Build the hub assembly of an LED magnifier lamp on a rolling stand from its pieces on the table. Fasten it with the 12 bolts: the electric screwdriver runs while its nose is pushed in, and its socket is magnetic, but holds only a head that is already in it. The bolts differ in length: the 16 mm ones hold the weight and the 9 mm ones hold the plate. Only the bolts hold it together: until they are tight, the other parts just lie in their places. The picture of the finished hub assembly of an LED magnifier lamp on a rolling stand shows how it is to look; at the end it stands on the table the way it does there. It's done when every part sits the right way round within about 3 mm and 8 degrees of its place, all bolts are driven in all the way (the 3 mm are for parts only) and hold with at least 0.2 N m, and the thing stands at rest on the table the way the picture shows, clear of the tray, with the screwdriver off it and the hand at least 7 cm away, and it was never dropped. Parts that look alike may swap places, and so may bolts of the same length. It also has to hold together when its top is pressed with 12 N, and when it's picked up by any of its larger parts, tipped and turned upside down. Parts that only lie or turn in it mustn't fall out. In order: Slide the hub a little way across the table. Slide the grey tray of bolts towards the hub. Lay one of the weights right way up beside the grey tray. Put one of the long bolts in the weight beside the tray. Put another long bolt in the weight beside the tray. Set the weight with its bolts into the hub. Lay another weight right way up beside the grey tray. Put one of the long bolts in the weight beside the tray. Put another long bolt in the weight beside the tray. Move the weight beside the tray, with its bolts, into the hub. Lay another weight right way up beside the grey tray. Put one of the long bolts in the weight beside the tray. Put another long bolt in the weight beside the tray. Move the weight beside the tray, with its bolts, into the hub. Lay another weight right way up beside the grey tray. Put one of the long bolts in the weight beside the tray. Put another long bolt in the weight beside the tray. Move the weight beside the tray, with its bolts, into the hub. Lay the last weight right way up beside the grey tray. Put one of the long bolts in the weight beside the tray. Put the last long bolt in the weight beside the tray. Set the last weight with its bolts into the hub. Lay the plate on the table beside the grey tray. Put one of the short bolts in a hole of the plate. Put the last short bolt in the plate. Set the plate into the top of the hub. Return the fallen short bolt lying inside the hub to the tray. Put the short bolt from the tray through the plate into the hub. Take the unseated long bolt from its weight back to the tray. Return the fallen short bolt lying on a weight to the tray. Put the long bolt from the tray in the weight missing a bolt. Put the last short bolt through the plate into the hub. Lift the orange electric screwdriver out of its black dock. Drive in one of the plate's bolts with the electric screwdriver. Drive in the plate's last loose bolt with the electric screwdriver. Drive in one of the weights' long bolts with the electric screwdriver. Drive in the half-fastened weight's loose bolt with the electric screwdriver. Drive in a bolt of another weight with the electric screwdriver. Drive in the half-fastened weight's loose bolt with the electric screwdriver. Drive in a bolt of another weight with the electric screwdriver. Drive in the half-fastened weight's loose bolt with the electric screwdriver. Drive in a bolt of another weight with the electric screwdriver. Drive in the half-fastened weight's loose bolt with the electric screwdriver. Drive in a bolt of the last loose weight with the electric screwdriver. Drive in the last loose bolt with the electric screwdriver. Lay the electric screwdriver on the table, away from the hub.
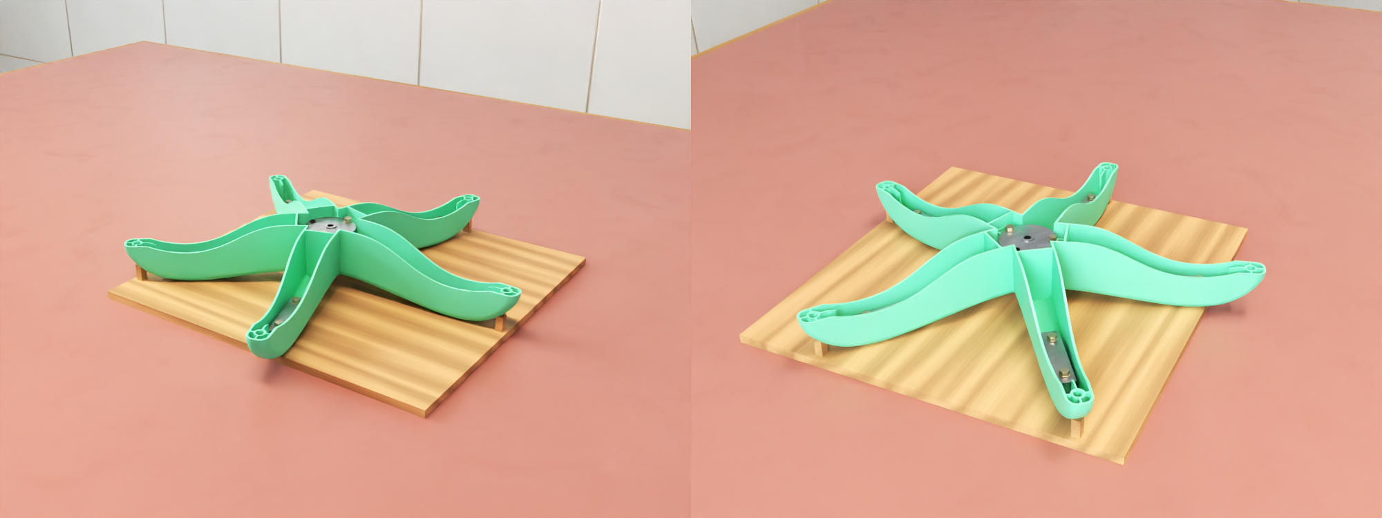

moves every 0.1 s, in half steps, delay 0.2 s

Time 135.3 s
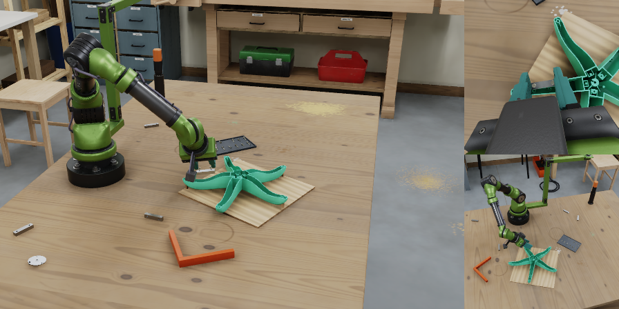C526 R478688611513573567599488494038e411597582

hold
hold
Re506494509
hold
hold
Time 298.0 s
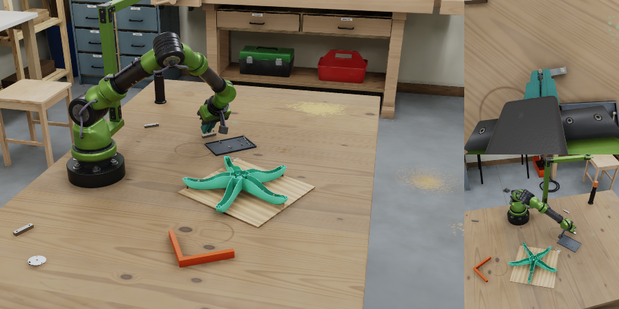C526 R476700701470579553587500550006e458607620

R500510500
R500506500
R500504500
hold
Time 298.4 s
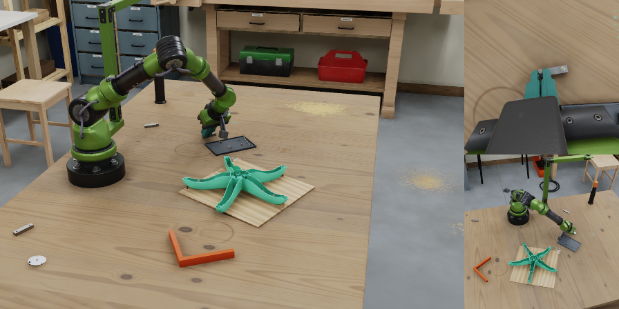C526 R476702701470579553587500550006e459608620

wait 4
R500502500
R500506500
hold
R500500500500498500515
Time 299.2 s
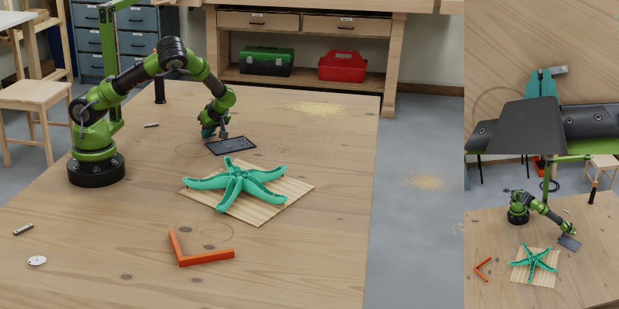C526 R476703701470579553587500550006e459609620

R500500500500500500507
R500500500500500500500
hold
hold
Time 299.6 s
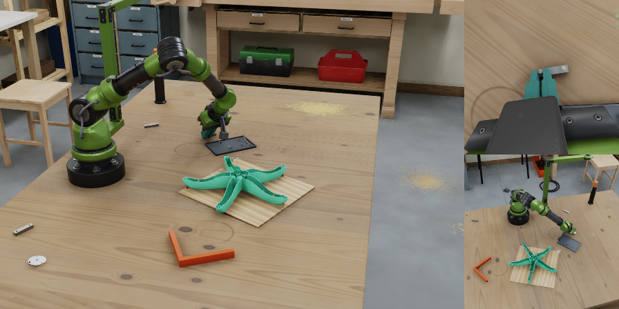C526 R476703701470579553587500550014e459609620

hold
hold
hold
hold
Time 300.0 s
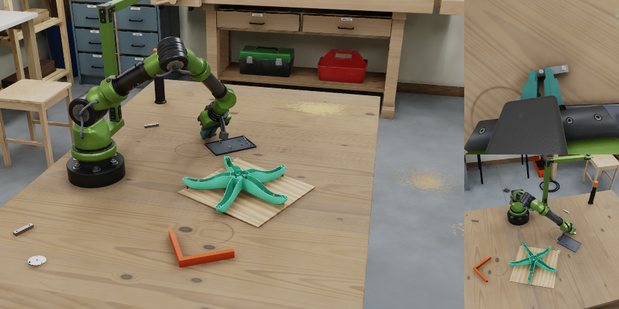C526 R476703701470579553586500550013e459609620

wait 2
Re502510489
R500498500
R500490500
R502482501500500500540
R504480508503500502540
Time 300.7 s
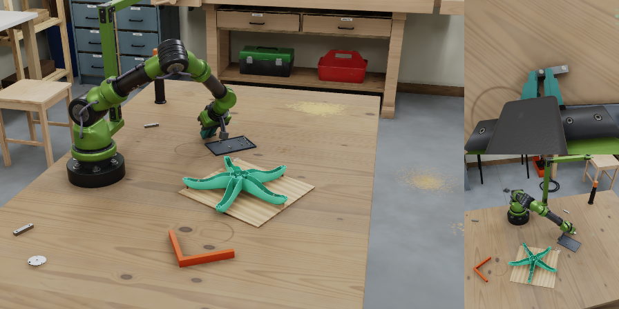C526 R476702701470579553586500550013e459610618

R509482516507500504540
R511486519508500506540
R511488519508500506527
R507492512
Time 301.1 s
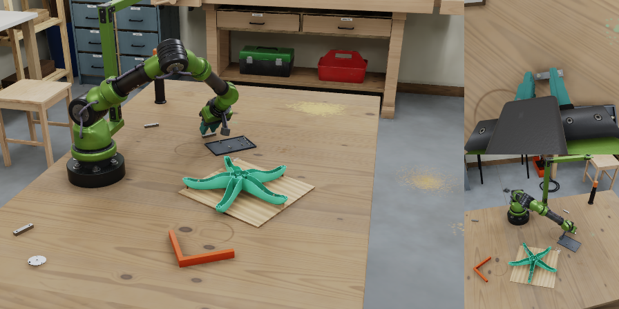C526 R478698704467576556586500550041e460611618

R502496504503500499500
hold
hold
hold
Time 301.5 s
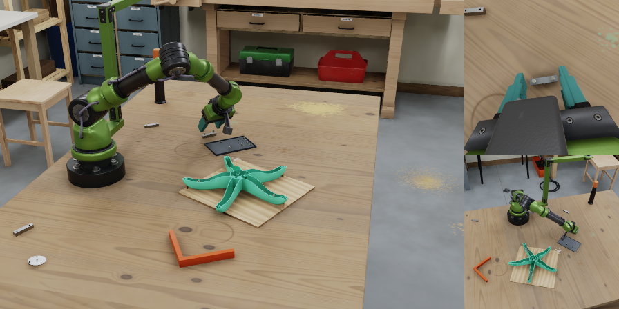C526 R479697705467574558586499550054e461612618

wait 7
R499502502500500500496
R496506507
R492510512
R494512508500500500506
R498512503
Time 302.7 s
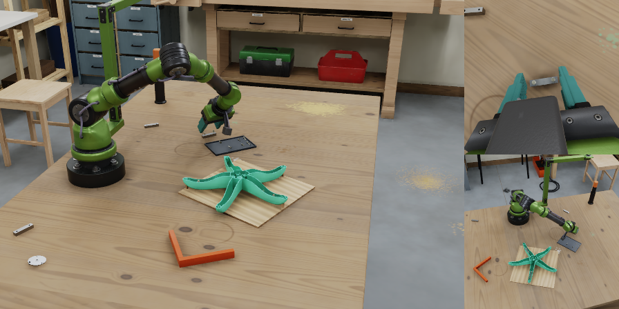C526 R478698707467574558586499550050e461613619

hold
R500502500500500500496
hold
hold
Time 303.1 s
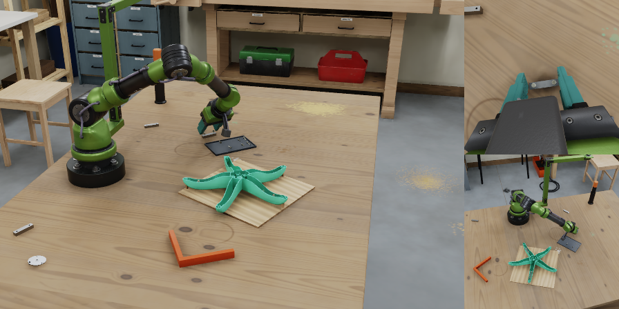C526 R478700707467574558586499550050e462613619

hold
hold
R500500500500502500496
hold
R500500500500500500496
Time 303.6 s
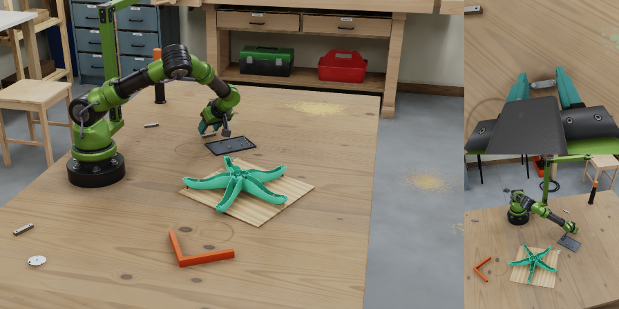C526 R478700707467574558587499550042e462613619

hold
R500500500500500500496
hold
hold
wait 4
